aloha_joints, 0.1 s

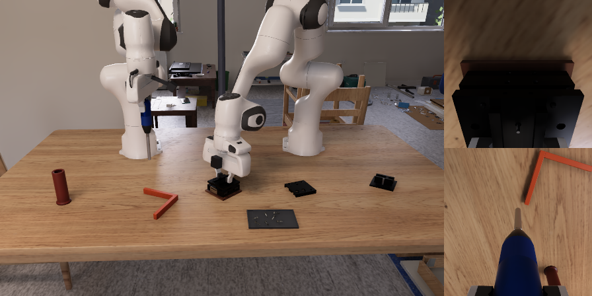R joints 15 -33 1 154 1 59 -64, 400 -260 309, 0 0 -100, 98 -17 0, 35. L joints 30 25 13 137 -19 15 11, 416 -8 56, 6 -7 -100, 75 66 0, 33. Camera 1541 -49 631, -92 3 -38, 3 100 0
[0.521, 0.428, 0.229, 2.384, -0.324, 0.267, 0.190, 0.42, 0.259, -0.583, 0.023, 2.696, 0.018, 1.030, -1.125, 0.43]

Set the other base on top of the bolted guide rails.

[0.524, 0.430, 0.226, 2.384, -0.326, 0.264, 0.192, 0.30, 0.259, -0.585, 0.023, 2.694, 0.017, 1.033, -1.125, 0.00]
